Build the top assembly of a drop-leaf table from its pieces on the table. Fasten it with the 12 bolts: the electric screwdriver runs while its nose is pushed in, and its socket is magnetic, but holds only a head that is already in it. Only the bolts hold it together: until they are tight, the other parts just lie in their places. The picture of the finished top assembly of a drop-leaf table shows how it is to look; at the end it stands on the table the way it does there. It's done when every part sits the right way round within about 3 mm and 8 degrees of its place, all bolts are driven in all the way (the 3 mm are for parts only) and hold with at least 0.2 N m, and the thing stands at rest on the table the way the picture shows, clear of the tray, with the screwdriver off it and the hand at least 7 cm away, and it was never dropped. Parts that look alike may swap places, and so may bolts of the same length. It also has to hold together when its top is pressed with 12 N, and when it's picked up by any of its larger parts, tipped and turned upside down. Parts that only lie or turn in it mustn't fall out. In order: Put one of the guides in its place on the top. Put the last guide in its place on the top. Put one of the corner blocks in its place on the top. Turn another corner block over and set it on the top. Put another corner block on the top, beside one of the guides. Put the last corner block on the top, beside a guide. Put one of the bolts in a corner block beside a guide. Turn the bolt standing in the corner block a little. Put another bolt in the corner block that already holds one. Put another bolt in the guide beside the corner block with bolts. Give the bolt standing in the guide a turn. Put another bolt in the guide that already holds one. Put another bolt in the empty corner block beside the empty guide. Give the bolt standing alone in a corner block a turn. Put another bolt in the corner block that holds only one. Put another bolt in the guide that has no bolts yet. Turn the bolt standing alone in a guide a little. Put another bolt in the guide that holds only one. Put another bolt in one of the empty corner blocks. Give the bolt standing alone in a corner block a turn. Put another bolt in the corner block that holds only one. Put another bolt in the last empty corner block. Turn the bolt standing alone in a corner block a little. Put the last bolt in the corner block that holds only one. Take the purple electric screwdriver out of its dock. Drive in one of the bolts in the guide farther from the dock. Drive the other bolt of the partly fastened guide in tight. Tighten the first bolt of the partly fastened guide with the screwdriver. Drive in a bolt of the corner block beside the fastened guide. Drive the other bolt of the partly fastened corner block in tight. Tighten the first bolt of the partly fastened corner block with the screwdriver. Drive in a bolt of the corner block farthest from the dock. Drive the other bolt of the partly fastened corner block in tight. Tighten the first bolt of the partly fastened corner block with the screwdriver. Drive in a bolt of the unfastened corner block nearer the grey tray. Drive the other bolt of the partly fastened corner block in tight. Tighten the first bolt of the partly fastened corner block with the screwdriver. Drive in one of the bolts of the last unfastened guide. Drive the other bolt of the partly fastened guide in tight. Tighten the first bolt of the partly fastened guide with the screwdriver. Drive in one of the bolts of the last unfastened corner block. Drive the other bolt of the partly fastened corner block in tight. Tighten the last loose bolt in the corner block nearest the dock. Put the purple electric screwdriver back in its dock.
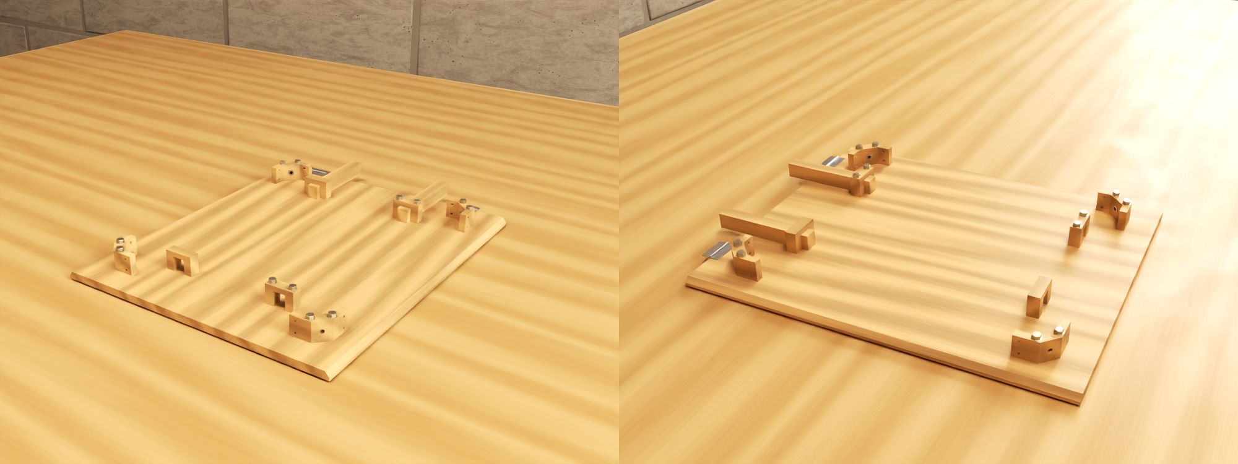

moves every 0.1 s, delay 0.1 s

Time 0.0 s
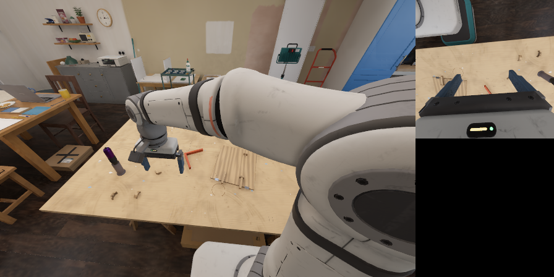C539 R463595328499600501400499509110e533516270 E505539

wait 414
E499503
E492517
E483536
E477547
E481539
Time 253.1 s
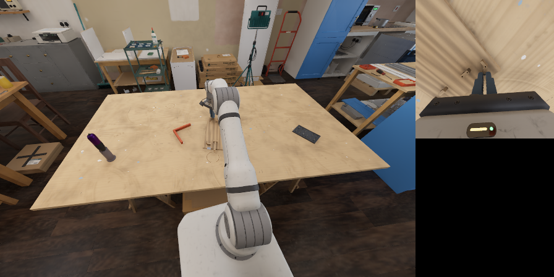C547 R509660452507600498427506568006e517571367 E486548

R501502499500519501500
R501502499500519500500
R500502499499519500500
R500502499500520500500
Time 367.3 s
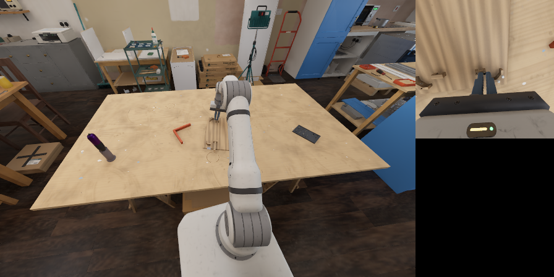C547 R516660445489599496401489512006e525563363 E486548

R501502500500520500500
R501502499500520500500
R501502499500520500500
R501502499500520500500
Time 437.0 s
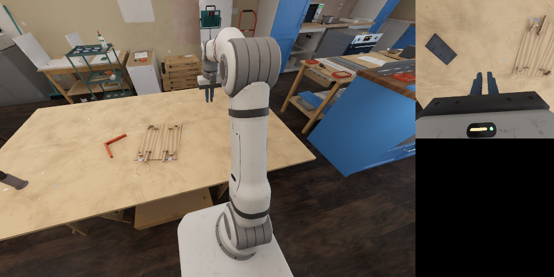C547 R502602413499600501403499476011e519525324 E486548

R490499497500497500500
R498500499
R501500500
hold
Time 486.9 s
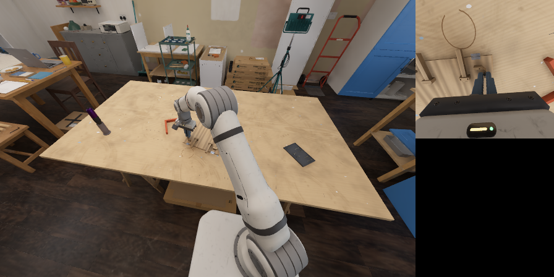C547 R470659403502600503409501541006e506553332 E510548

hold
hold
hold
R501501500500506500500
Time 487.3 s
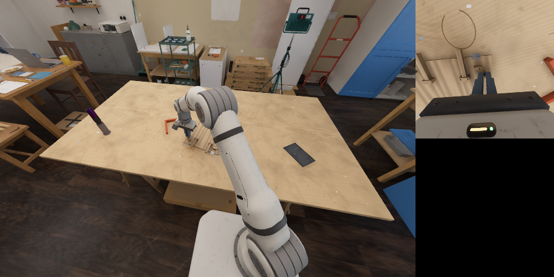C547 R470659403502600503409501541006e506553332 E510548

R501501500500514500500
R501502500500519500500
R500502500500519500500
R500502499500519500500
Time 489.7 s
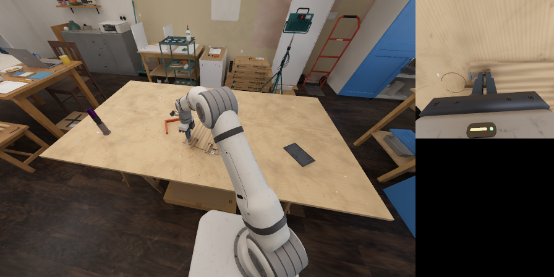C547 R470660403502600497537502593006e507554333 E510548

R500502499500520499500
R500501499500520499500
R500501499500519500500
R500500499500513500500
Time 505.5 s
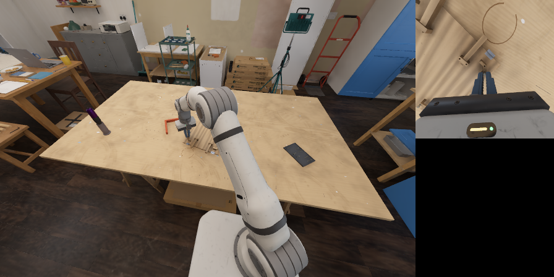C547 R469659404499600501410499457006e506554333 E510548

hold
R501501500
hold
hold
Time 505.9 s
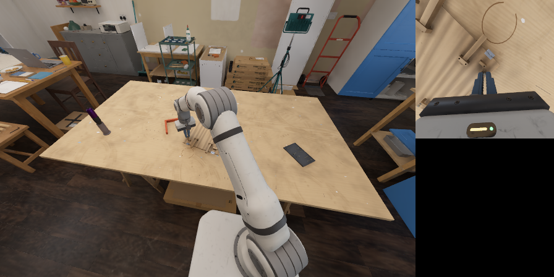C547 R469660404500600502410500457006e506554333 E510548

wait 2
R501501499
R500501499
hold
R498501499
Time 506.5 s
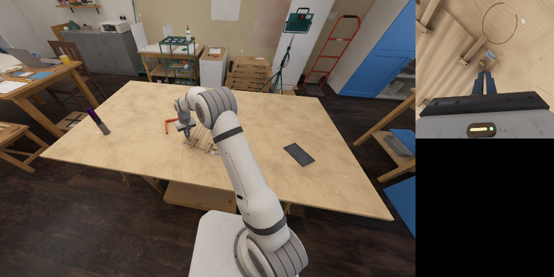C547 R469660404500600502410500457006e506554332 E510548

hold
R498501500
R499501501
R500501502
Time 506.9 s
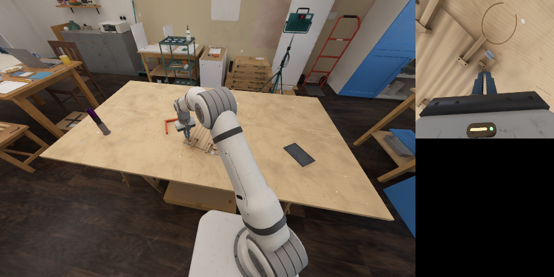C547 R469660403500600502410501457006e505554333 E510548

R501501502
R502501501
hold
R501501500
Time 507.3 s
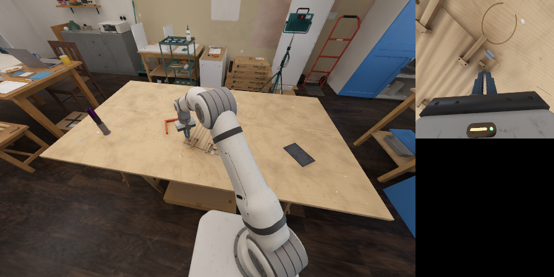C547 R469660404500600501410500457006e506554333 E510548

R500501499
R499501499
R498500499
R498500500
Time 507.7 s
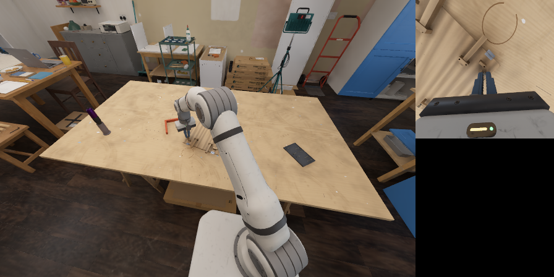C547 R469660403500600502410501457006e506554332 E510548

R498501501
R499501502
R500501503
R501501503
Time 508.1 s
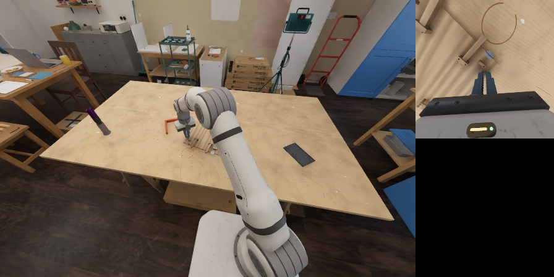C547 R468660404500600501410501457006e505555333 E510548

R501501501
R500501500
hold
R500500500
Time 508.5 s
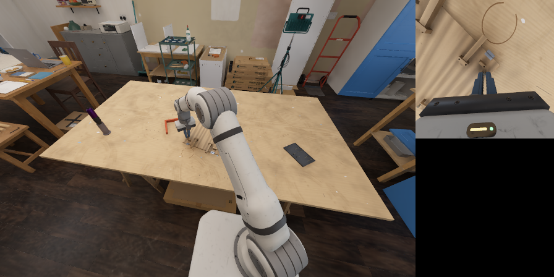C547 R469660404500600501410500457006e506554333 E510548

hold
hold
hold
hold
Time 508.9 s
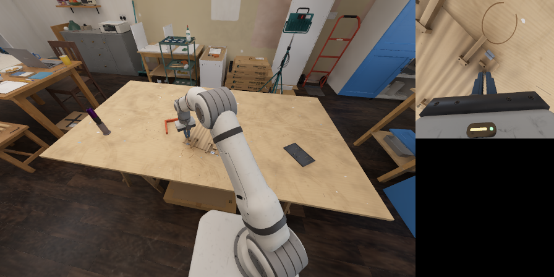C547 R469660404500600502410501457006e506554333 E510548

hold
hold
hold
hold
hold
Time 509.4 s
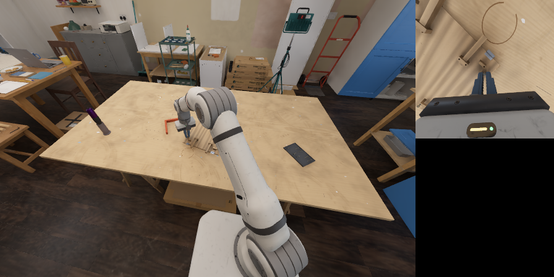C547 R469660404500600501410500457006e506554333 E510548

R500501500499503500500
R501502500497511499500
R501502500496517499500
R501502500498520499500
R501502500499520500500
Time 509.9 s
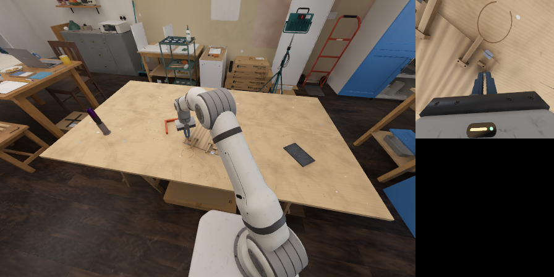C547 R469660404501600498405500469006e506556334 E510548

R501502499500520500500
R501502499500520500500
R501502499500520500500
R501502499499520500500
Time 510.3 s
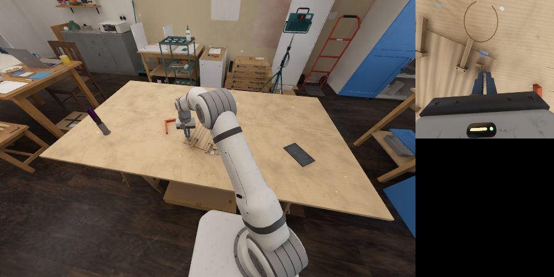C547 R469660404500600498400500496006e506556334 E510548

R501502499499520500500
R501502499500520499500
R501502499500520500500
R501502499500520500500
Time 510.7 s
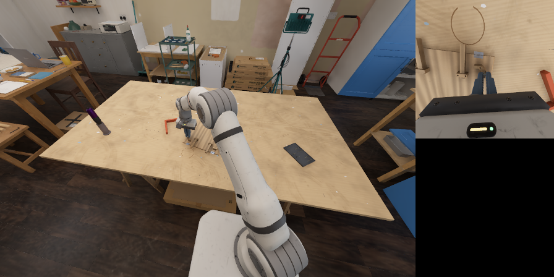C547 R469660404499600498403500524006e506556334 E510548

R501502499499520500500
R501502499499520500500
R501502499500520500500
R501502498500520500500
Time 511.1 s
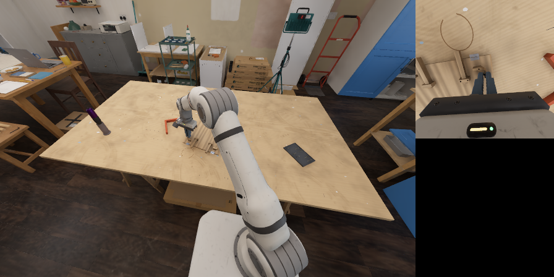C547 R470660404498600497413500550006e507555334 E510548

R501502498500520500500
R501502498500520500500
R500502498500520500500
R500502498499520500500
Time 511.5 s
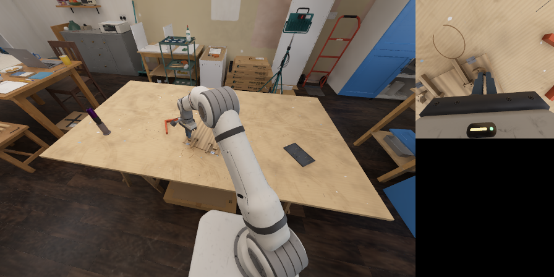C547 R470660404497600499430499572006e508554334 E510548

R500502498499520500500
R500502498499520500500
R500502498500520500500
R500502498500520500500
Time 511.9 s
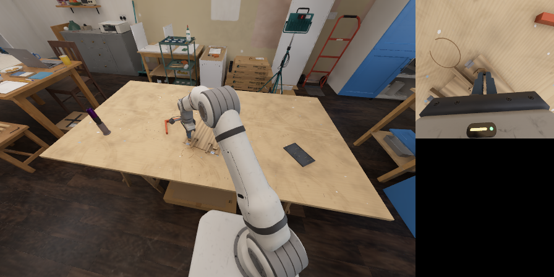C547 R470660403497600499450500586006e508554333 E510548

R500502498500520500500
R500502498499520500500
R500502498499520500500
R500502498499520500500
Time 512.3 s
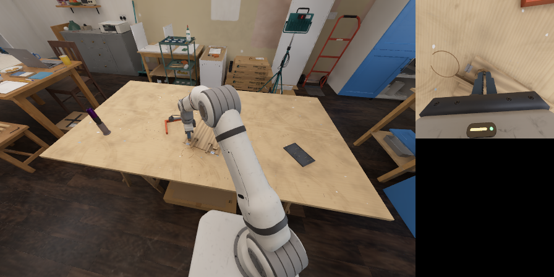C547 R470660403497600500475500597006e508553333 E510548

R500502498500520500500
R500502498500520500500
R499502498500520500500
R499502498499520500500
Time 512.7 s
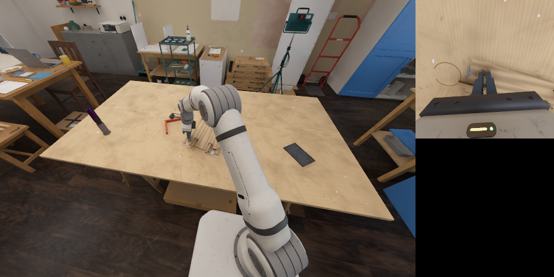C547 R470660403497600500503500600006e508552332 E510548

R499502499500520500500
R499502499500520500500
R499502499500520500500
R499502499500520500500
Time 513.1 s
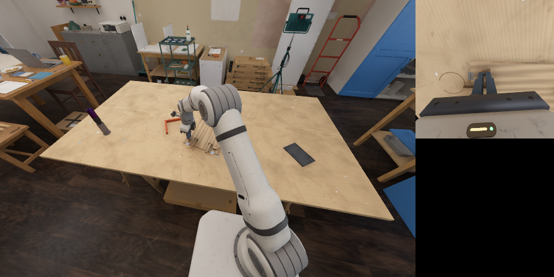C547 R470660403497600501531500595006e508552332 E510548

R499502499500520500500
R499502499500520500500
R499501499500520500500
R499500499500516500500
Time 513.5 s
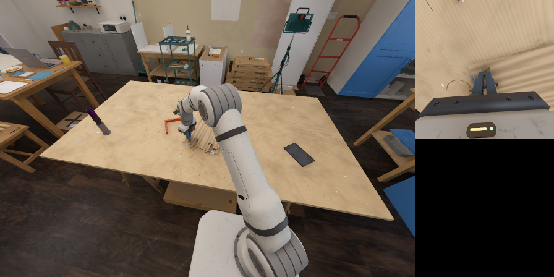C547 R470660402497600501559500581006e508551331 E510548

R499499499500509500500
hold
hold
hold
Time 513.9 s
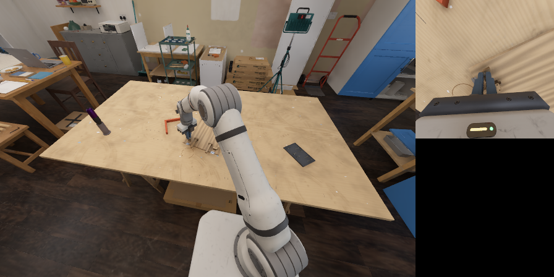C547 R470660402498600502570500571006e508551331 E510548

hold
hold
hold
R500498500
hold
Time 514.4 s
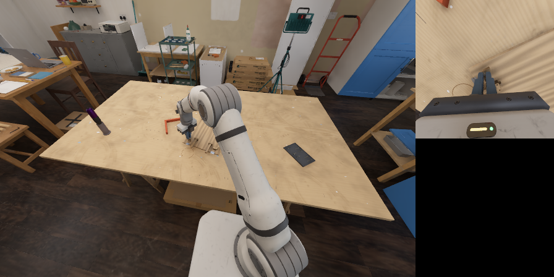C547 R470660402498600502570500571006e508551331 E510548

hold
hold
hold
hold
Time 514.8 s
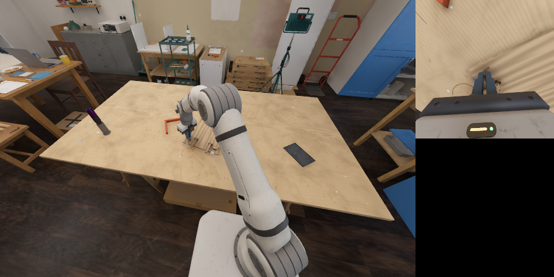C547 R470660402498600502570500571006e508551331 E510548

hold
hold
R500500500
R500501500
R500501500
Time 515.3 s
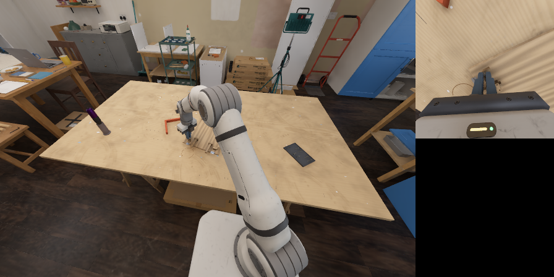C547 R470660402498600502570500571006e508551331 E510548

R500500500500500501515
R500501500500500500505
R500500500500500500500
hold
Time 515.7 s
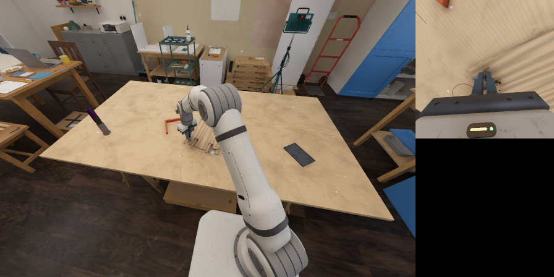C547 R470660402497600502570501571006e508551331 E510548

hold
R500500499
hold
hold
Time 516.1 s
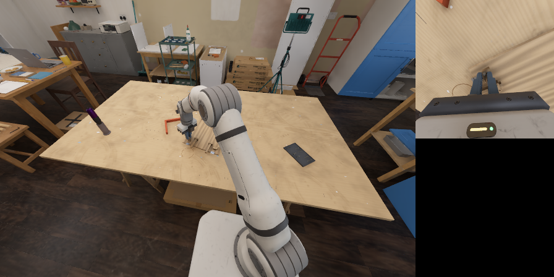C547 R470660402497600502570501571011e508551331 E510548

hold
hold
hold
hold
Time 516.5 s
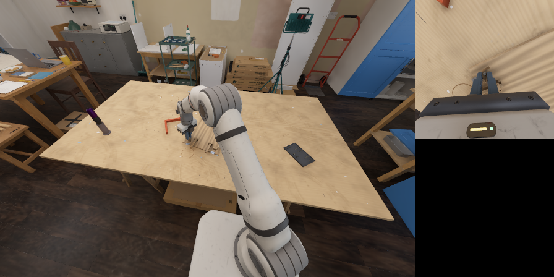C547 R470660402497600502570501571011e508551331 E510548

hold
hold
hold
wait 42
R501496500500499500504
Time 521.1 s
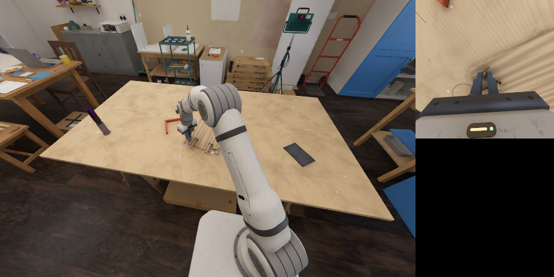C547 R470660402497600502570501571011e508551331 E510548

R504489500500498500500
R510486499500494501500
R518491497500487502500
R527497496500480503497
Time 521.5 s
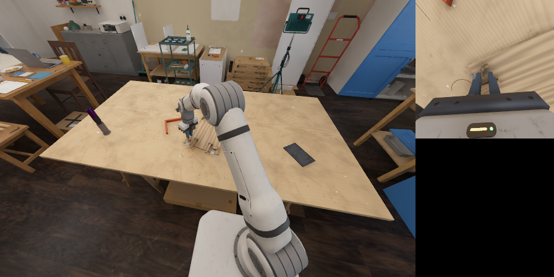C547 R473656402496600502565501576015e509549330 E510548

R535499495500475504500
R540498494500472504500
R542498493501470504500
R542499494502469505500
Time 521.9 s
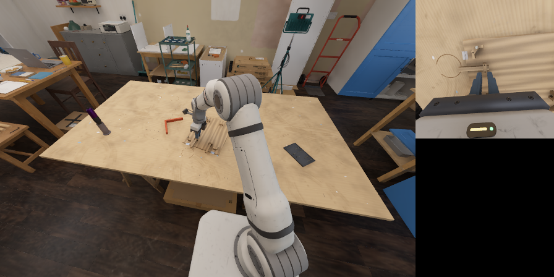C547 R485656400492600500540503592012e518544329 E510548

R543499494502469505500
R543498494502469505500
R543499493503469505500
R543500494504469506500
